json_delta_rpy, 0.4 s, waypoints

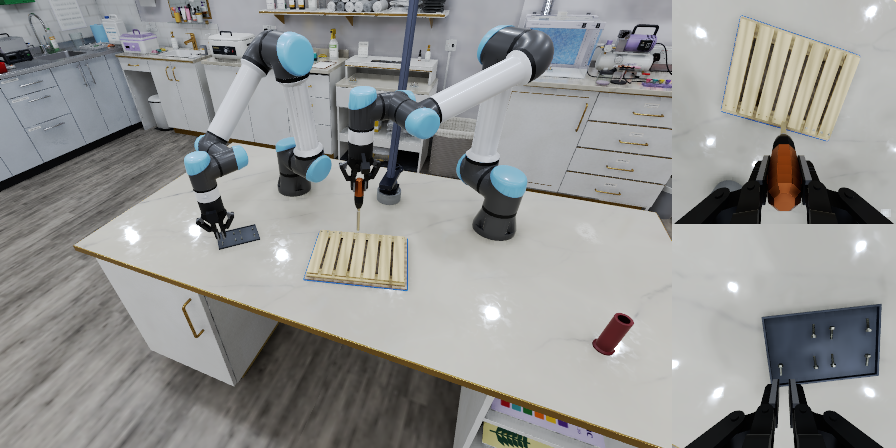R 509 -470 59, -1 2 -100, -61 79 2, 10. L 301 -28 233, 1 -1 -100, 50 -87 2, 29. Camera 1223 292 805, -73 -32 -60, -39 92 -3

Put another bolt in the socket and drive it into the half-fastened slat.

{"right": {"position": {"x": 2.3, "y": -2.0, "z": -7.1}, "rotation": {"roll": -1.1, "pitch": -1.0, "yaw": 1.4}}, "left": {"position": {"x": 0.1, "y": -0.1, "z": 0.9}, "grip": 0.12}}
